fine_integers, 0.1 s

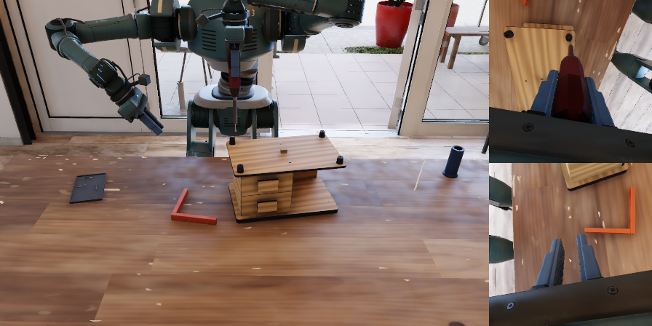R 391 -198 219, -5 61 -79, 100 9 1, 18. L 379 29 391, 0 0 -100, -100 0 0, 31. Base. Camera 1442 70 753, -85 -1 -53, -2 100 0
39125,-19766,21853,-17497,-19168,-6029,1798,37895,2877,39059,-22213,22149,18,3104,0,0,0

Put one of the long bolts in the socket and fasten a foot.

39005,-24492,20264,-17624,-20356,-4889,1798,37814,2866,38430,-22181,22206,-26,0,13,0,0
